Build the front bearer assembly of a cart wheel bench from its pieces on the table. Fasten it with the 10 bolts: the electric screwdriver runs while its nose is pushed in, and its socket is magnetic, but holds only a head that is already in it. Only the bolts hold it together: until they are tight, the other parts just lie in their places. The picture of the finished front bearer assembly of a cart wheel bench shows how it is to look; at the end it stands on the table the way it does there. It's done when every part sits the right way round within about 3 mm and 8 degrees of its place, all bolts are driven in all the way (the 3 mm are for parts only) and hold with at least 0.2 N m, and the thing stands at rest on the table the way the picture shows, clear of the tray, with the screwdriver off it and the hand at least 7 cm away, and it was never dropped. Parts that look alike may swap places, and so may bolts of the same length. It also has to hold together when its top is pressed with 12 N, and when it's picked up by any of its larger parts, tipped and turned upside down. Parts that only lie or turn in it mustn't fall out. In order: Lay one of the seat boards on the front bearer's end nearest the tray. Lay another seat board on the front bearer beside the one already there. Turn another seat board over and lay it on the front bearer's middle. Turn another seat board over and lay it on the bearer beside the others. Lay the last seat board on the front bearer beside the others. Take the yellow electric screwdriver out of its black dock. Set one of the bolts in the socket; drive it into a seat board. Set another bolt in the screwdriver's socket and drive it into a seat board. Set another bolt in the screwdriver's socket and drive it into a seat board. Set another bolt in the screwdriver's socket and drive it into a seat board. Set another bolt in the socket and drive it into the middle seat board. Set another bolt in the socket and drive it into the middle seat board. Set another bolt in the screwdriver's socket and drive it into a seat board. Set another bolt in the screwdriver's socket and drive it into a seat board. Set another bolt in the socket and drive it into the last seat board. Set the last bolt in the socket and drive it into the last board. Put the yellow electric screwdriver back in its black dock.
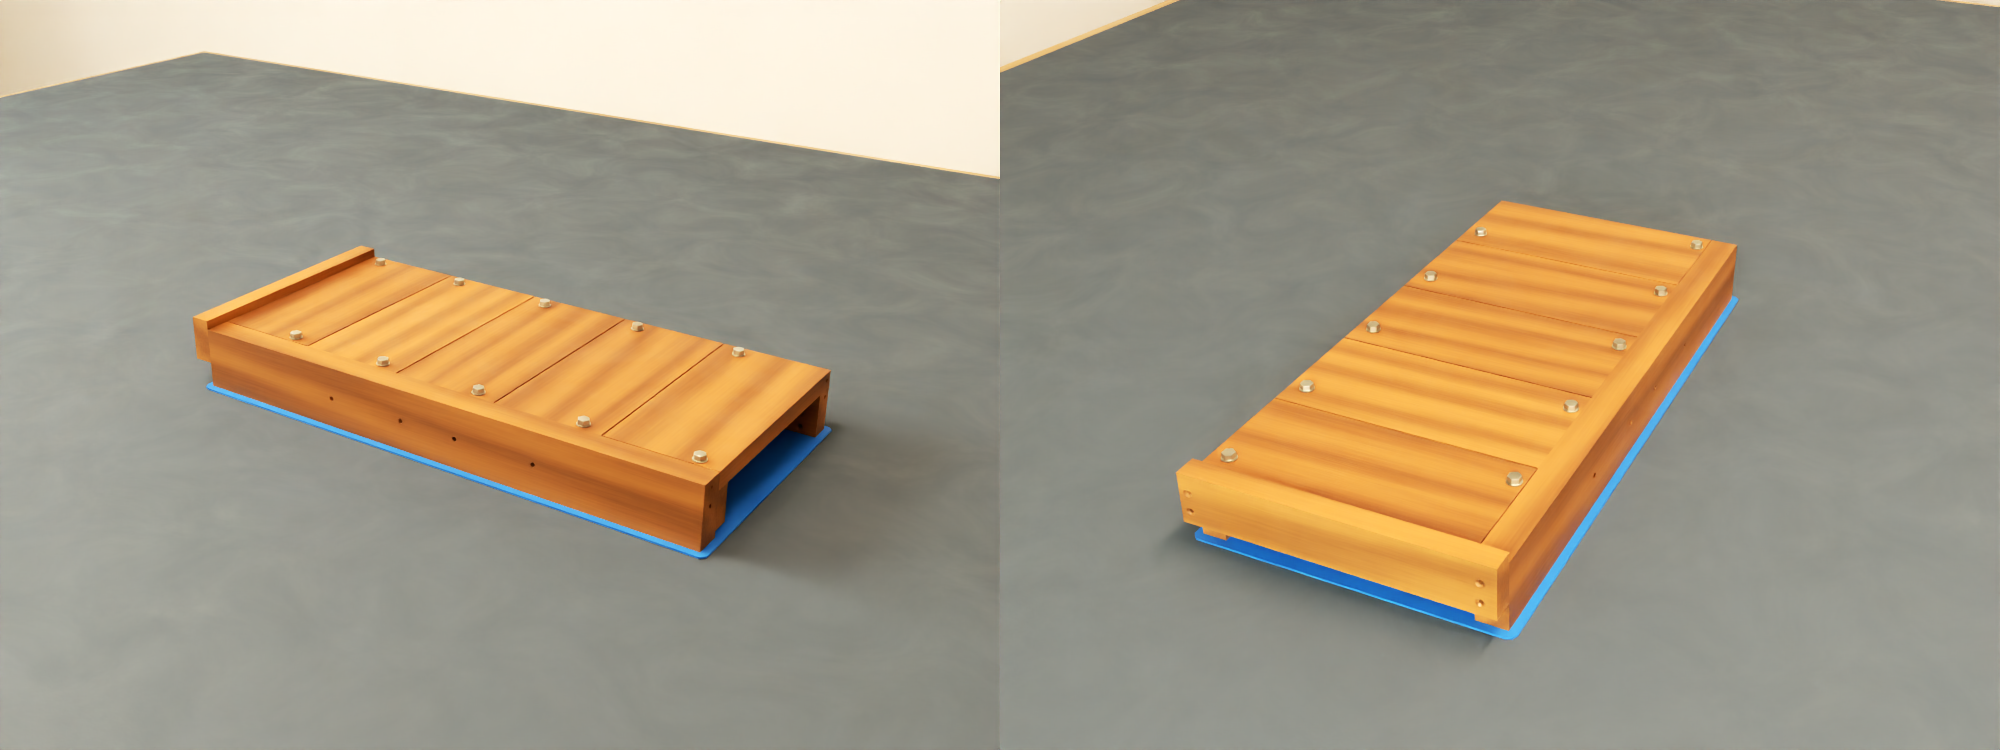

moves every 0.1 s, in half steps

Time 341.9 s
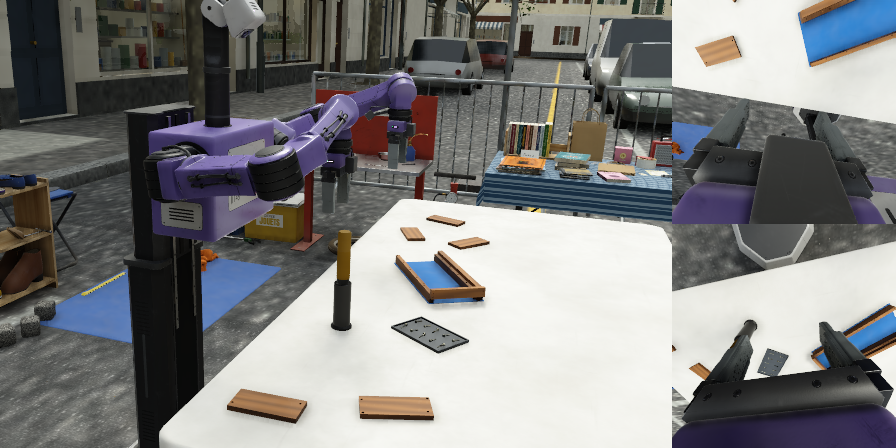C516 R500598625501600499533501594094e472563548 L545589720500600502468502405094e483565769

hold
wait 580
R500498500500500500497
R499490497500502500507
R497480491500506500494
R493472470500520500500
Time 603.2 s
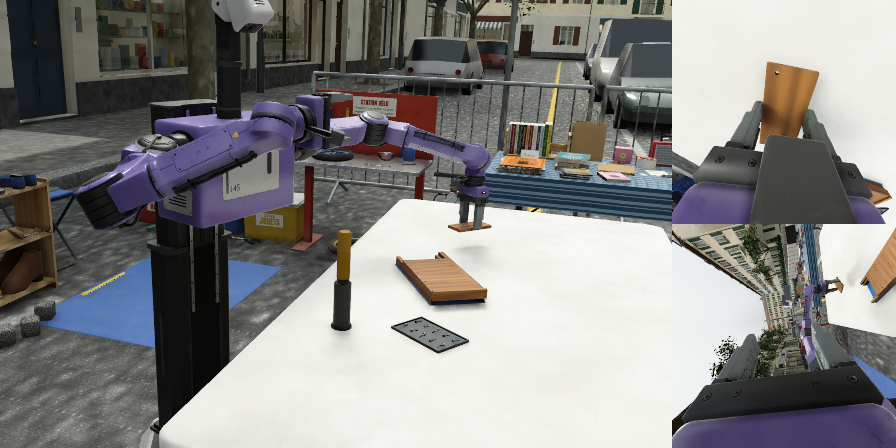C516 R504539579560500580499600501074e396576537 L608640748499600500543500410058e527568757

L457464452500586500500
L450480439500604500500
L446490434500614500500
L443494431498620499500e470550522
L441496430498622499500
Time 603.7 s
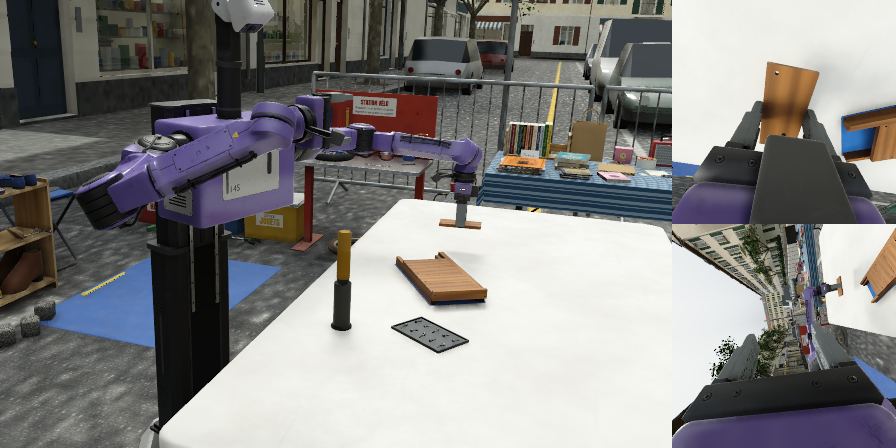C516 R504539579560500580499600501074e396576537 L597636735500600500467500406058e518578764

L442496428498622499500
L442498428499622497500
L441498430499622497500
L443498431499622497500e486528504
L443498431499620497500
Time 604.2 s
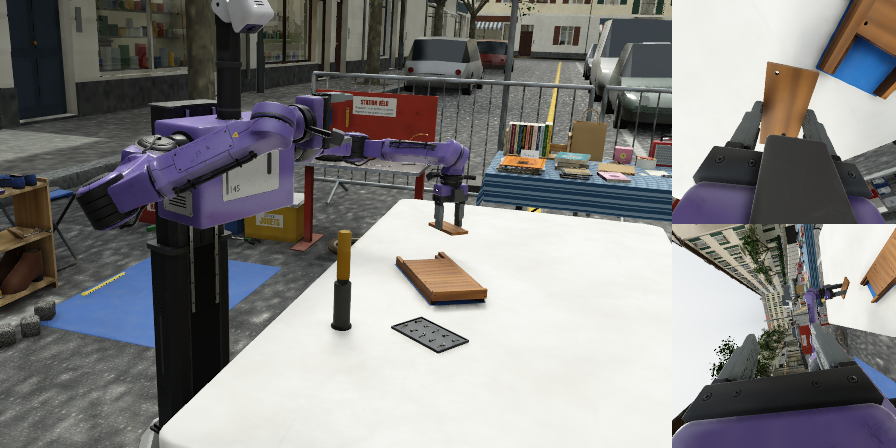C516 R504539579560500580499600501074e396576537 L585636720502600499405502467058e514585766

L443498429499620497500
L443498429499620497500e496518499
L443498431499620496500
L445498431499620496500
L445498431497620495500
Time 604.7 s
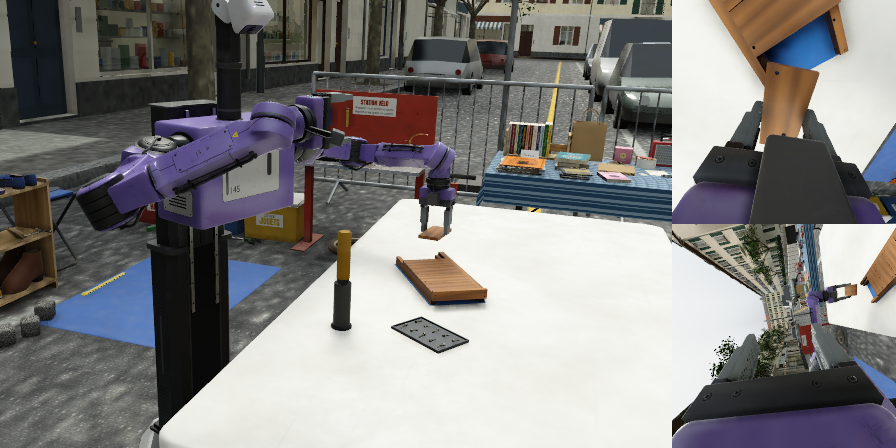C516 R504539579560500580499600501074e396576537 L573635705503600497416504553058e513589766

L446498434497618495500e506504494
L449502439499610496500e508492496
L454508447499596496500
L465520459499572496500
L476530471499548497500
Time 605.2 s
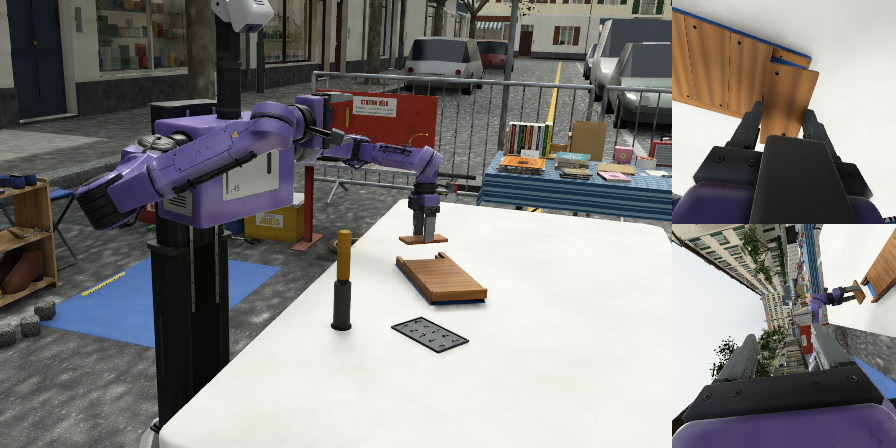C516 R504539579560500580499600501074e396576537 L563637693503600495472506596058e515587765

L487538483498526499500
L496540494
L501534498
L500524500
L500512500
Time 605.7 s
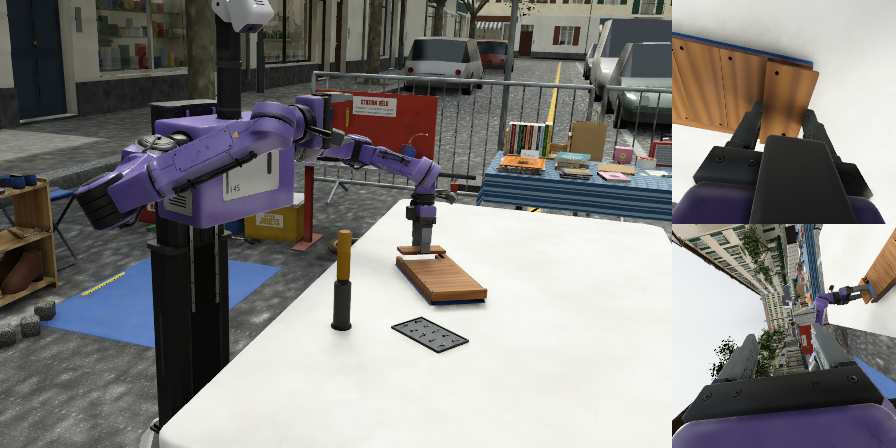C516 R504539579560500580499600501074e396576537 L562644692503600494479507598058e515587765

hold
L500502500
hold
hold
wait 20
L500502500
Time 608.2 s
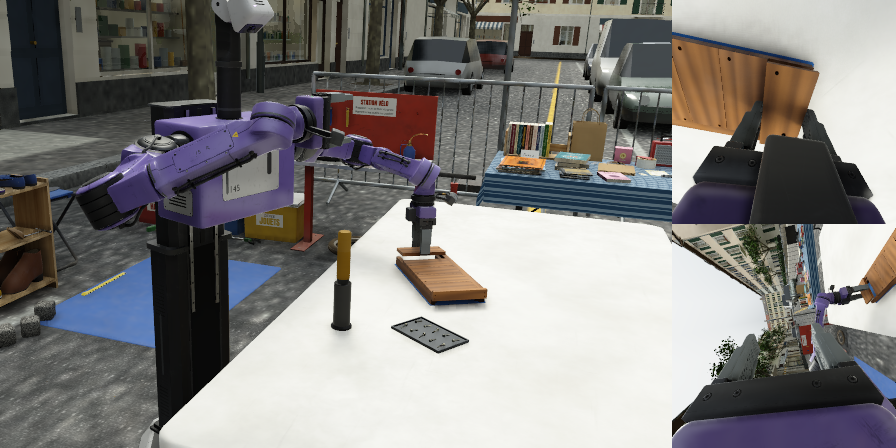C516 R504539579560500580499600501074e396576537 L562645692503600494479507598058e515587765

L498504499
L498508499
L498510499
L498510499498502499500
L500508500
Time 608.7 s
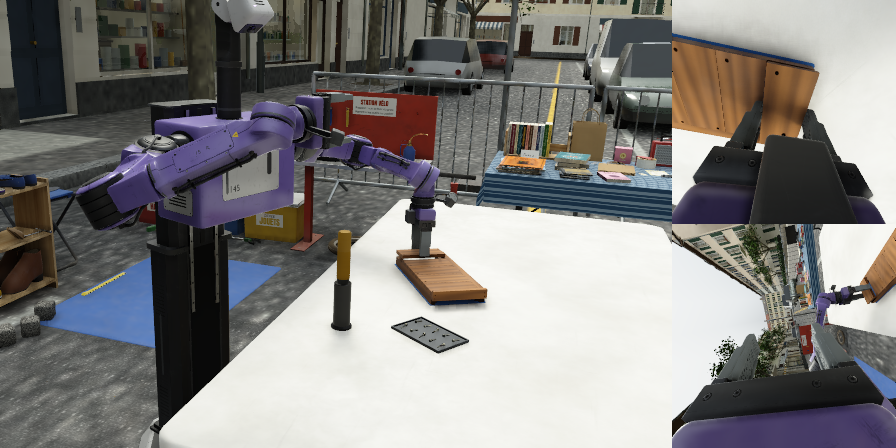C516 R504539579560500580499600501074e396576537 L562647692503600493479507598058e515587765

L501506498
L503506499
Le509484499
L503502499
L501502498
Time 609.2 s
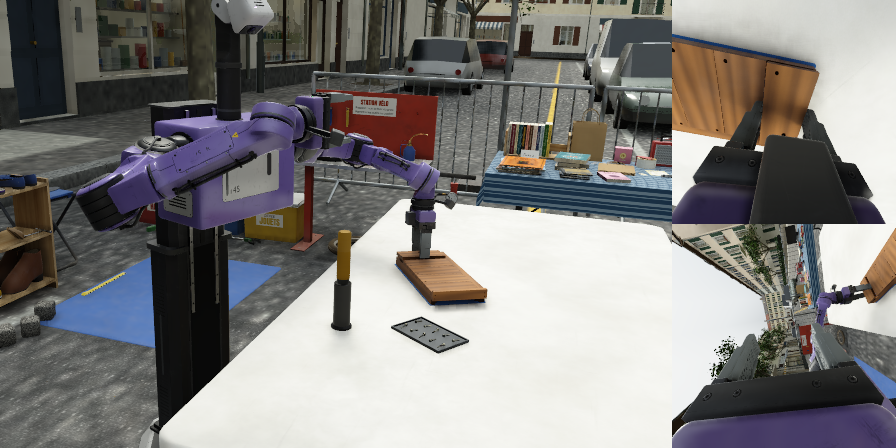C516 R504539579560500580499600501074e396576537 L562648691503600493480507598058e516586765

L503504499e507482498
L503506499
L502506501
R500500500
L501506503
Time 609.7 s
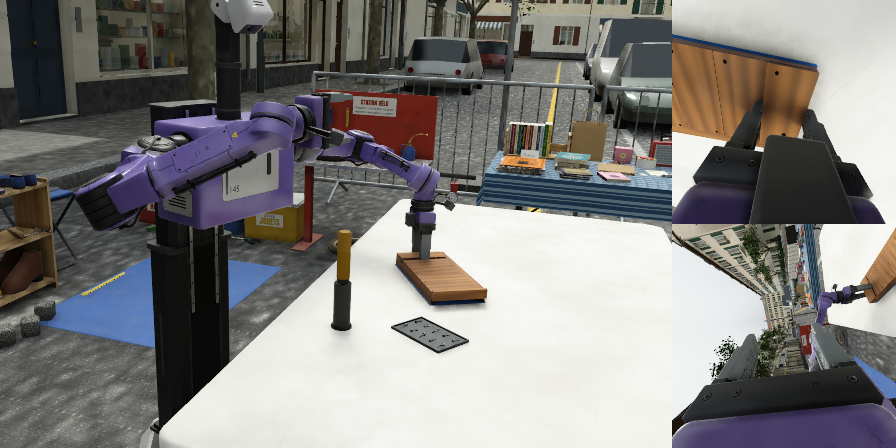C516 R504539579560500580499600501074e396576537 L562649691503600493480507598058e517584765

hold
hold
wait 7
L502502501500500500515
L502502501500500500508
hold
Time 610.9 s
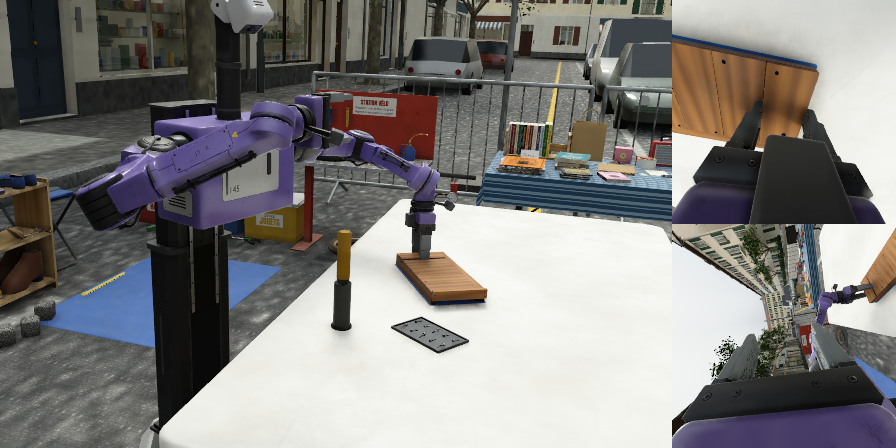C516 R504539579560500580499600501074e396576537 L562649691503600493480507598058e517584765

hold
hold
hold
hold
hold
hold
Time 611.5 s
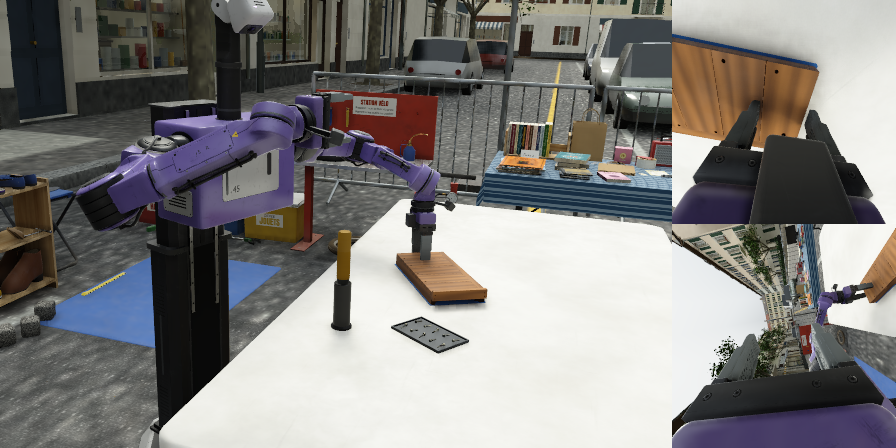C516 R504539579560500580499600501074e396576537 L563649691503600493480508598066e516584765

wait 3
L500500500
L500496500
L502486501502500501500
L506472502504500501500
L508460502506500502500
L510452501508498502500
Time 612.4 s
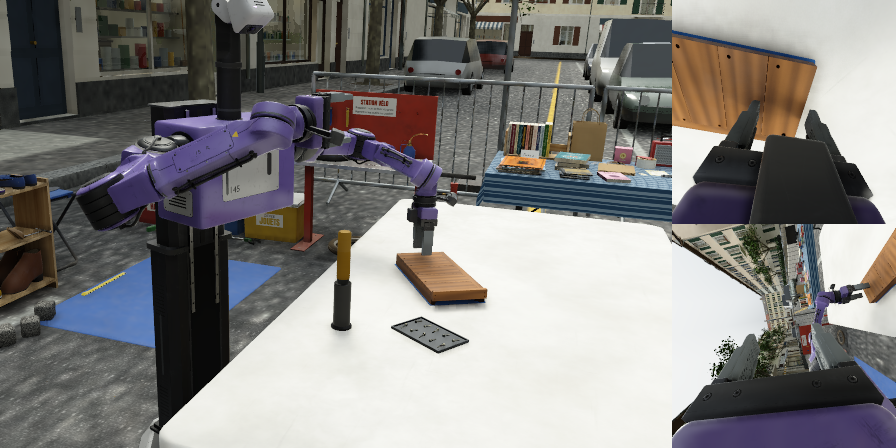C516 R504539579560500580499600501074e396576537 L564644692502600495480505598066e517582764

L512454502508498501500
L510464501508500501500
L506476502
hold
hold
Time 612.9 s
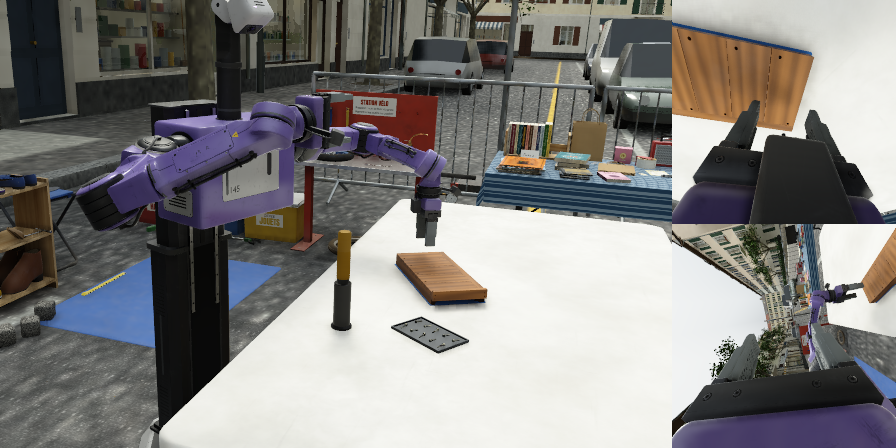C516 R504539579560500580499600501074e396576537 L565638692502600499479501598066e520577763

hold
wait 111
R497500497
R491500489
R481498475
R464498455
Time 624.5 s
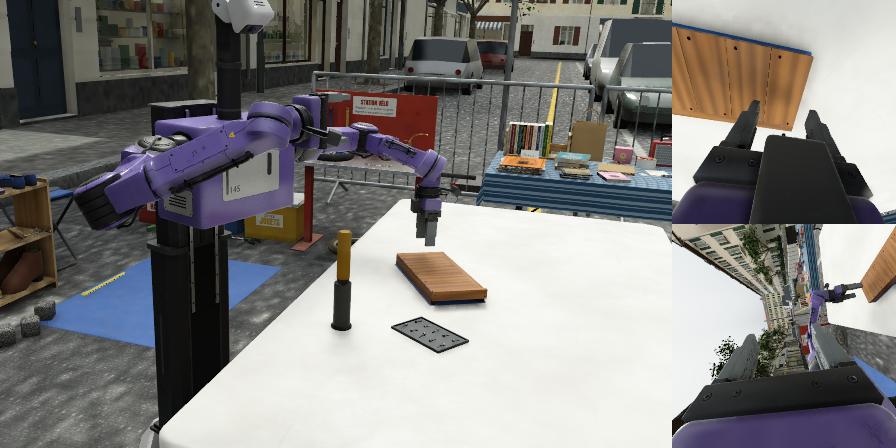C516 R502539576560500580499600501074e394576537 L565638692502600499479501598066e520577763

R450500435
R440502419
R436500412
R438498414
R445498425
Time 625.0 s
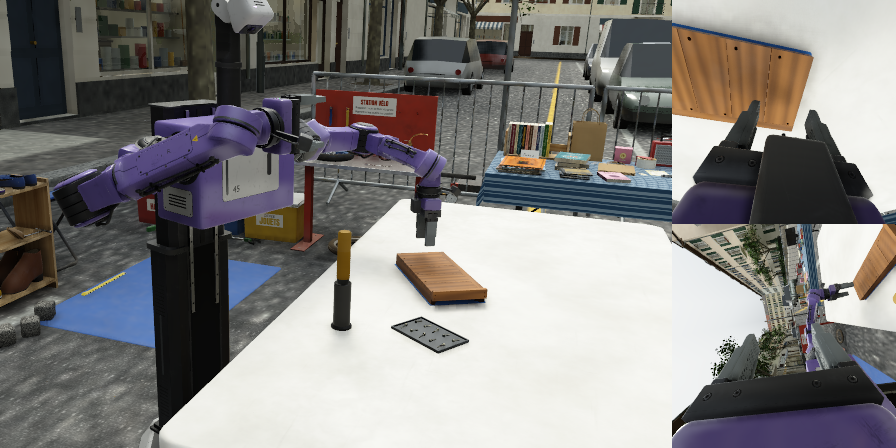C516 R490539559561500580499600501074e385575538 L565638692502600499479501598066e520577763

R457498446
R469500465
R483500482
hold
hold
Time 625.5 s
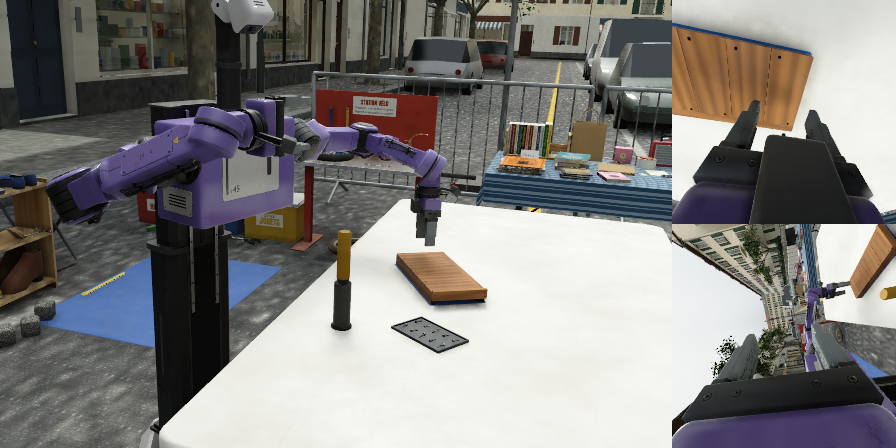C516 R484539553560500580499600501074e382574539 L565638692502600499479501598066e520577763

hold
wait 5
L500490500
L500478500500500500503
L495460490500498500500
L485446476499496502495
